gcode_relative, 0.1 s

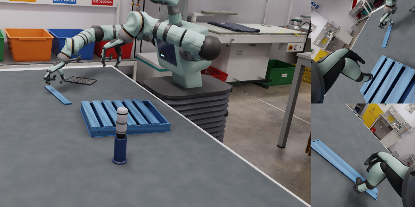R 684 -85 47, -1 10 -99, 99 15 0, 28, tips 13 11 91, 13 68 91, 5 36 62. L 537 250 227, 0 0 -100, -91 42 0, 23, tips 13 -15 105, 13 -64 106, 5 -37 62. Base. Camera 1020 1501 567, -46 -82 -35, -88 46 9

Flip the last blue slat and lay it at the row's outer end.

T1 G91 G1 X-2.6 Y14.9 Z0.3 A-1.7 B0.0 C-0.3 S28.5
T2 G91 G1 X0.0 Y0.0 Z0.0 A0.0 B0.0 C0.0 S23.0
